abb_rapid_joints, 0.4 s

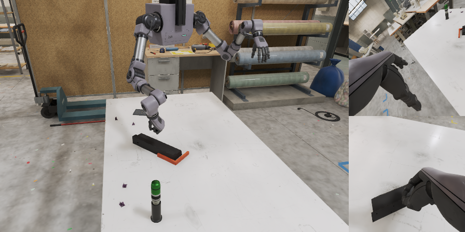R joints 15 27 74 47 -104 -53, 371 -426 134, -55 -14 -82, 43 80 -43, 0, tips 15 39 121, 21 47 121, 5 44 72, -11 40 65, -27 38 58. L joints 26 36 123 55 -103 0, 500 331 460, 0 1 -100, -87 50 0, 96, tips 15 12 123, 26 -105 124, 5 -106 125, -16 -106 122, -40 -102 103. Torso joints 605. Base. Camera 1368 -1118 831, -68 58 -45, 64 76 2
T_ROB_R: MoveAbsJ [14.6,27.4,74.2,47.0,-103.5,-53.0], vmax, fine, tool0;
T_ROB_R: g_MoveTo 0.0;
T_ROB_R: Set_thumb [15.3,38.8,121.3];
T_ROB_R: Set_index [20.5,47.3,120.8];
T_ROB_R: Set_middle [5.0,43.8,72.3];
T_ROB_R: Set_ring [-11.3,40.1,64.5];
T_ROB_R: Set_little [-27.1,37.9,57.6];
T_ROB_L: MoveAbsJ [26.0,36.0,123.1,54.9,-102.9,-0.2], vmax, fine, tool0;
T_ROB_L: g_MoveTo 96.0;
T_ROB_L: Set_thumb [15.0,12.0,123.1];
T_ROB_L: Set_index [25.9,-105.4,124.4];
T_ROB_L: Set_middle [5.0,-106.2,125.3];
T_ROB_L: Set_ring [-16.1,-106.3,121.7];
T_ROB_L: Set_little [-39.7,-102.0,103.2];
Set_torso [605.0];
Set_base [0.0,0.0,0.0];

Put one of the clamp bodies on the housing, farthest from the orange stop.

T_ROB_R: MoveAbsJ [14.9,26.0,73.6,40.9,-103.1,-37.3], vmax, fine, tool0;
T_ROB_R: Set_thumb [14.8,33.8,124.3];
T_ROB_R: Set_index [22.2,59.8,125.7];
T_ROB_R: Set_middle [5.0,43.8,74.6];
T_ROB_R: Set_ring [-11.4,40.1,65.8];
T_ROB_R: Set_little [-27.1,37.5,59.3];
Set_base [-0.1,0.0,0.0];
